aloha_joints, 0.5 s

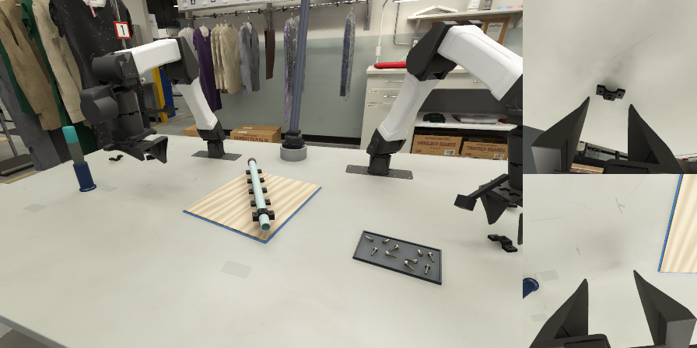R joints 1 29 70 85 90 0, 399 -296 114, -7 0 -100, -1 100 0, 75. L joints -35 26 90 61 109 81, 372 533 37, -14 30 -94, -90 -44 0, 64. Camera 971 268 381, -84 -35 -41, -37 93 -4
[-0.605, 0.461, 1.570, 1.058, 1.902, 1.407, 0.86, 0.011, 0.505, 1.229, 1.475, 1.569, -0.002, 1.00]

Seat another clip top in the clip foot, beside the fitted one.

[-0.603, 0.471, 1.600, 1.015, 1.911, 1.407, 0.86, 0.011, 0.505, 1.229, 1.475, 1.569, -0.002, 1.00]
